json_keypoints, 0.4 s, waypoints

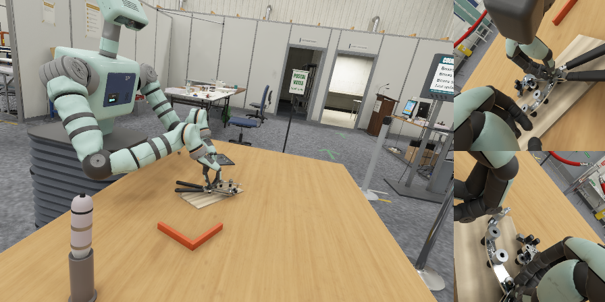R 552 -106 43, 0 0 -100, 100 10 0, 0, tips 13 35 103, 20 46 105, 6 46 104. L 507 -5 65, 0 1 -100, -87 49 1, 4, tips 14 -27 90, 15 -52 92, 5 -36 62. Base. Camera 739 -945 449, -16 94 -30, 97 21 14
{"right": {"points": [551.9, -106.9, 163.0, 542.3, -107.3, 43.0, 562.2, -105.4, 43.1], "thumb": [12.5, 35.4, 103.1], "index": [20.1, 46.3, 105.1], "middle": [5.6, 46.1, 104.2]}, "left": {"points": [507.7, -6.0, 185.1, 496.8, 0.6, 65.2, 517.7, -11.3, 65.0], "thumb": [14.5, -27.4, 90.2], "index": [15.0, -51.8, 91.5], "middle": [5.1, -36.3, 62.5]}, "base": [0.0, 0.0, 0.000]}

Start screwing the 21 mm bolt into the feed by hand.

{"right": {"points": [552.1, -106.7, 162.6, 535.9, -107.9, 42.6, 569.0, -104.7, 42.7], "thumb": [12.5, 26.4, 104.3], "index": [20.1, 52.6, 105.0], "middle": [5.6, 51.1, 105.2]}, "left": {"points": [507.6, -6.0, 185.1, 496.8, 0.5, 65.2, 517.6, -11.3, 65.0], "thumb": [14.6, -27.3, 89.8], "index": [15.0, -51.5, 91.6], "middle": [5.1, -36.3, 62.6]}, "base": [0.0, 0.2, 0.000]}
